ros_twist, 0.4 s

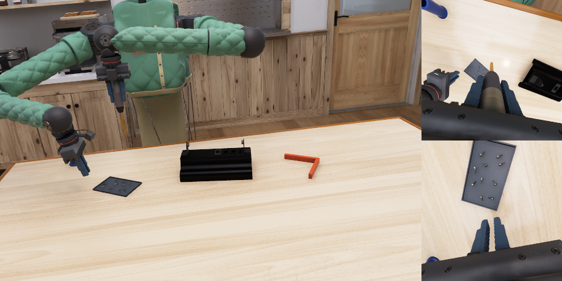R 756 -241 77, -8 20 -98, 99 -5 -9, 10. L 647 -101 295, 0 0 -100, 1 100 0, 31. Base. Camera 1909 113 635, -92 8 -39, 12 99 -8

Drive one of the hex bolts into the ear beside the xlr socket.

right_twist: {linear: {x: 0.033, y: 0.167, z: -0.055}, angular: {x: 0.14, y: -0.13, z: 0.78}}
right_gripper: {position: 0.010}
left_twist: {linear: {x: 0.090, y: 0.177, z: 0.001}, angular: {x: 0.00, y: 0.00, z: 0.00}}
left_gripper: {position: 0.021}
cmd_vel: {linear: {x: 0.000, y: 0.000}, angular: {z: 0.000}}
